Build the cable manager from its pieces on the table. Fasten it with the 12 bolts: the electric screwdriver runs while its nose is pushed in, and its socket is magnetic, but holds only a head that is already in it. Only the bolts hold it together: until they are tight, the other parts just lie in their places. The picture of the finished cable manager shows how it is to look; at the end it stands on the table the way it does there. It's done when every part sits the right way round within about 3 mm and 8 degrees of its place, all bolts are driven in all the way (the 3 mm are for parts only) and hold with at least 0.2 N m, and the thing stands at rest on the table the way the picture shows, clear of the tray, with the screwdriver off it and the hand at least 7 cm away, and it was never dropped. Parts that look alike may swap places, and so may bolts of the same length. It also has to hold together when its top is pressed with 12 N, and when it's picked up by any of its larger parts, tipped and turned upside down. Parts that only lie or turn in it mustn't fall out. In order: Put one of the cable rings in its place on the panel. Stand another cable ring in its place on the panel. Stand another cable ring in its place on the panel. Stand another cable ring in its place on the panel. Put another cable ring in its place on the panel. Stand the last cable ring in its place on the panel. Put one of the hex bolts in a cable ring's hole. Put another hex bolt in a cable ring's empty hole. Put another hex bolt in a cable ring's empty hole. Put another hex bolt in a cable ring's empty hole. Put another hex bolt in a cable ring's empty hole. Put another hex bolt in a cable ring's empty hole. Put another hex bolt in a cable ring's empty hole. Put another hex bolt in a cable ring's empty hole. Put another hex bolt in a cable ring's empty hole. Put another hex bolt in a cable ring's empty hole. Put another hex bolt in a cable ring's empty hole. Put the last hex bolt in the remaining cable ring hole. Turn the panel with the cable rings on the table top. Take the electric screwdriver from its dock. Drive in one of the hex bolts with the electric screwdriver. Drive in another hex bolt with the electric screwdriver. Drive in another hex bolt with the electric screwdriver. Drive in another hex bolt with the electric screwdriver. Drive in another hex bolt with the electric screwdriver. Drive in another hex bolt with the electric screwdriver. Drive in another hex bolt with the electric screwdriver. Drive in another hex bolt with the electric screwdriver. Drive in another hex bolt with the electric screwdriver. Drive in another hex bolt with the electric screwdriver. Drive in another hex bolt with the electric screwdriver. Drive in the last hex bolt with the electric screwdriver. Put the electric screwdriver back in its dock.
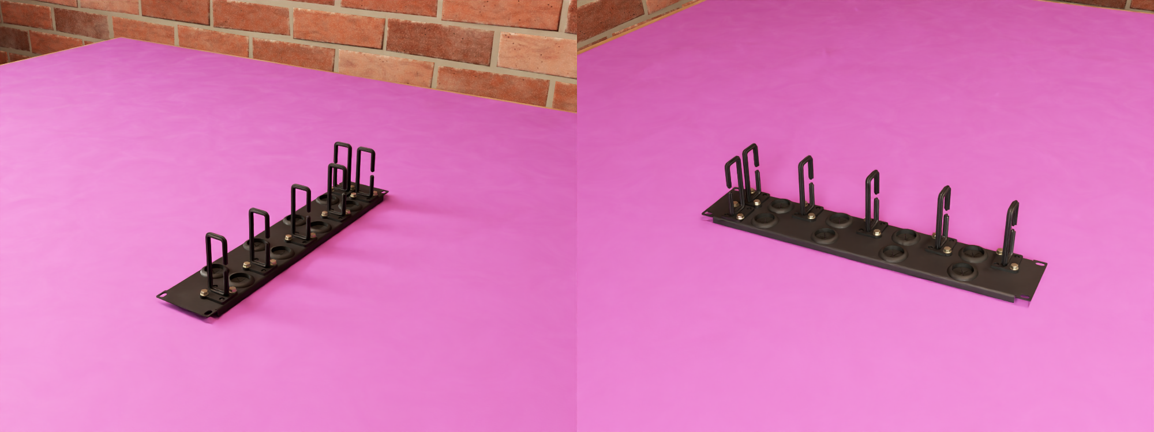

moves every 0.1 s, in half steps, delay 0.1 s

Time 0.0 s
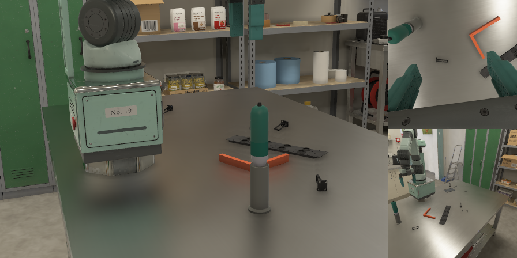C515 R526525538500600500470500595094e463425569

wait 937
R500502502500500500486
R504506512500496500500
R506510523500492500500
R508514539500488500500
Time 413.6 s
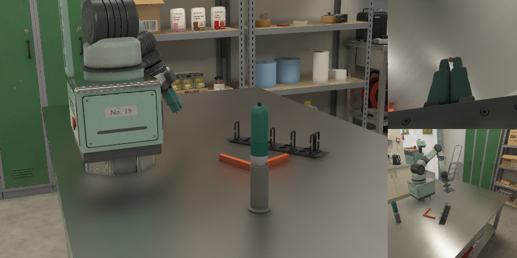C515 R489589651540592501536483592006e429463651

R582478441510512529500
R582480437508514527500e678446447
R578482442508514527500e654460436
R573486446506512527500e633472429
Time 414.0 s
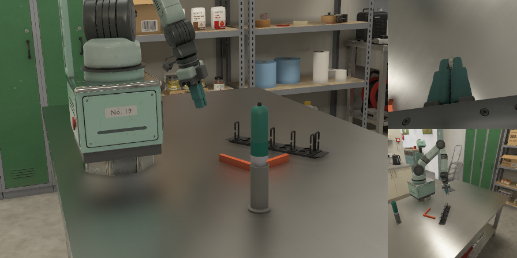C515 R507585638521598505547485587006e465452641

R569488447506512525500e596492453
R552490456503510520500e522534525
R539490462500508516500e467584592
R536488470502506514500e452628623
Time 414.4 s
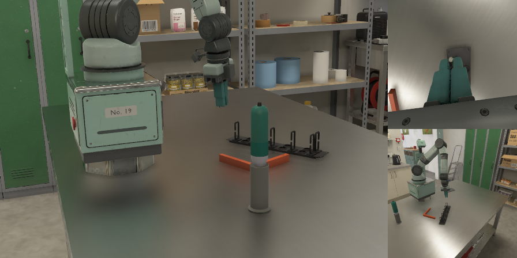C515 R519582628504600508557491582006e474458644

R539486474504506512500e465660615
R533494481503504510500e488658583
R528504486501504510500e503668560
R521508489501502508500e504658542
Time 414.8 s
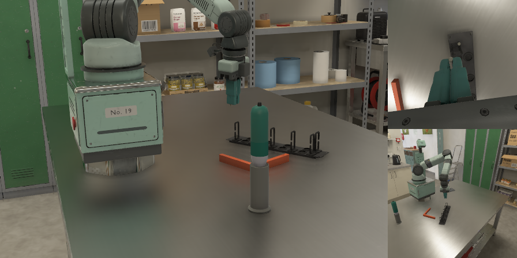C515 R527580623495599510561495579005e470492663

R510506497e503596518
hold
hold
hold
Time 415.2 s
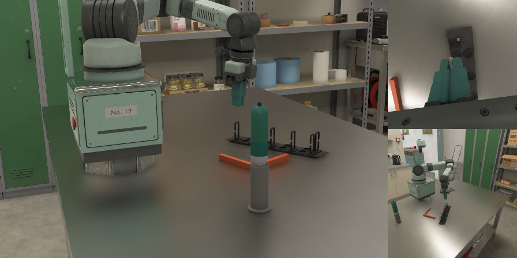C515 R529581622493599510562496579005e470504665

hold
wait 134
R502500500
R504504497
R507510493500500502500
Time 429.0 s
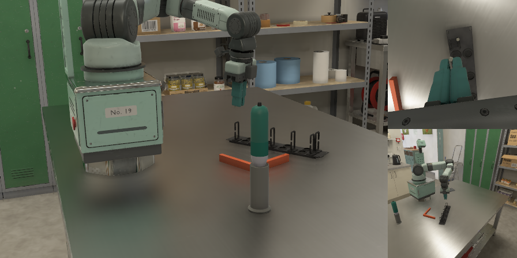C515 R529581622493599510561496579005e470504665

R513518490501500504500
R516528485501498506500e535524491
R516540485501498506500
R512552488499500504500
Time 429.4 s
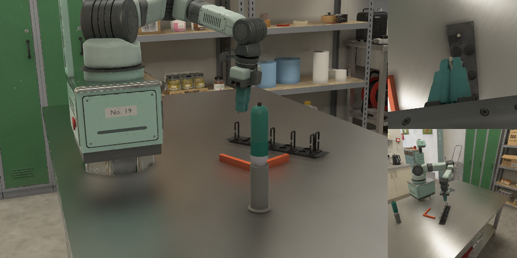C515 R532587619489599511561498579005e478509663

R505558495498500502500e516538496
R496560503
R495556505
R497546505e500532500
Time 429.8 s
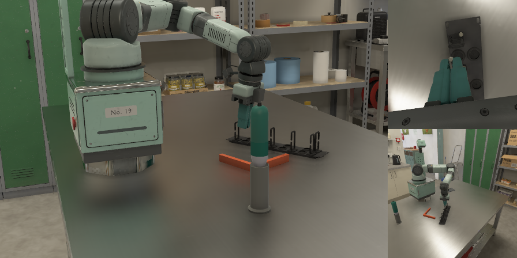C515 R532600619488599510561500579005e480516663

R498532502
R498520502
R500510502
hold
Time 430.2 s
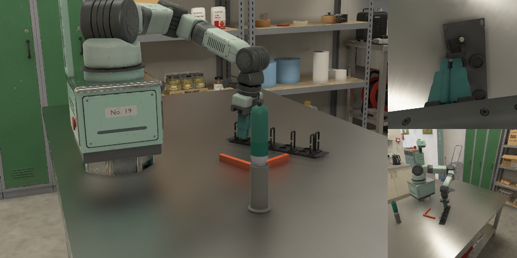C515 R532605619488599510561499579005e479520663

hold
R500500498500500502500
hold
R500500500
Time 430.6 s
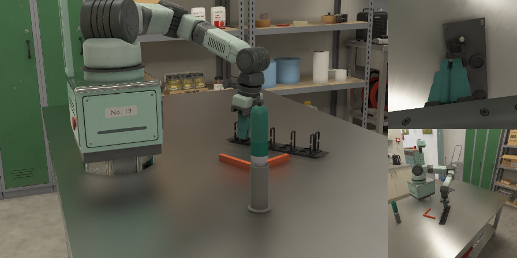C515 R532605619487599510561500579005e480520663

hold
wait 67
R498500502
R495504507500500502500
R493506507
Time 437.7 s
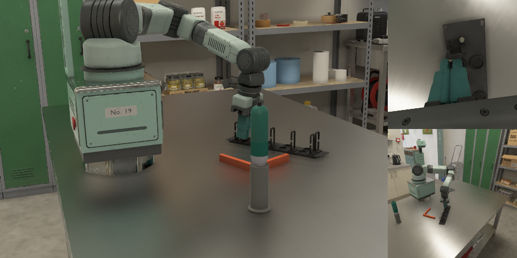C515 R531605620487599510561500579005e480520663

R496506503
R498504500
hold
hold
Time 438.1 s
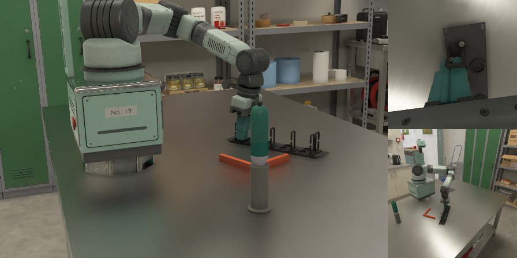C515 R531606620486599510561500579005e479520663

R500504500
R500504502
R498504502
hold
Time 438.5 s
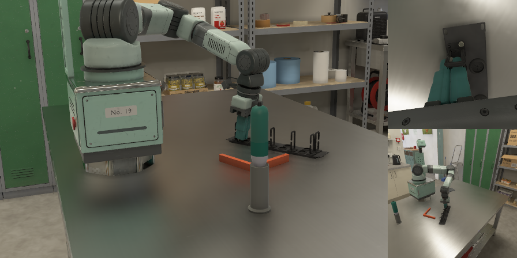C515 R531606620486599510561500579005e479520663

R496504503
hold
R497504505
hold
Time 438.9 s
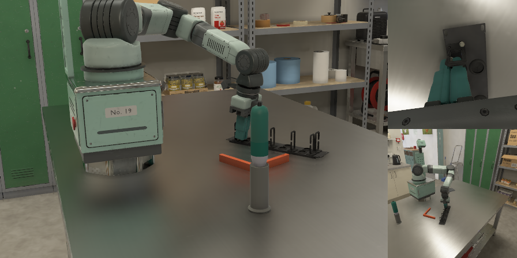C515 R530606621486599510561500579005e479520663

hold
R498504500
R500506500
hold
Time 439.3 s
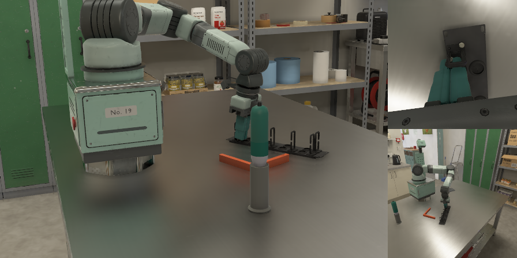C515 R530606621486599510561500579005e479520663

R502506498
hold
hold
R500506500
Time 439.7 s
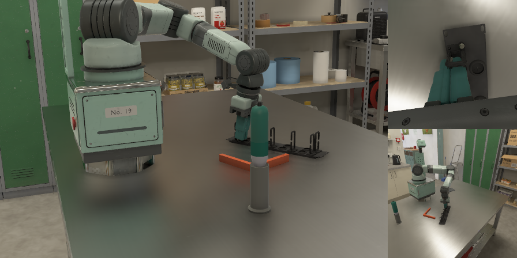C515 R530606621486598511561500579005e480519663

hold
hold
hold
hold
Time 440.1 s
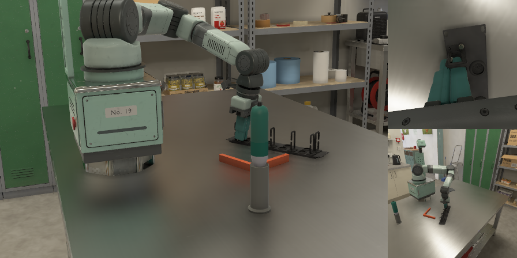C515 R530607621486598510561500579005e479520663

hold
hold
hold
hold
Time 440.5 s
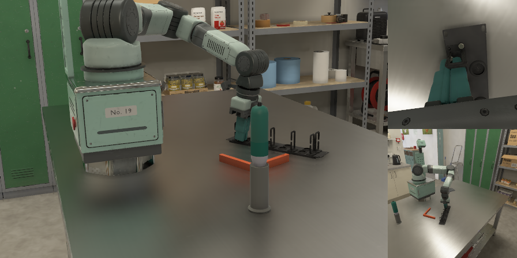C515 R530607621486599510561500579004e479520663

hold
hold
hold
hold
